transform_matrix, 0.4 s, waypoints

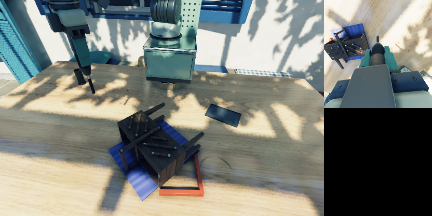R 430 -218 316, 2 -1 -100, -67 -74 0, 32. Camera 816 61 502, -74 -9 -66, -14 99 1
matrix: 0.744 -0.668 0.015 0.430 -0.668 -0.744 -0.009 -0.218 0.017 -0.004 -1.000 0.316; gripper: 0.032

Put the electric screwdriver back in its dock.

matrix: 0.743 -0.669 0.013 0.307 -0.669 -0.743 -0.008 -0.326 0.015 -0.002 -1.000 0.304; gripper: 0.022
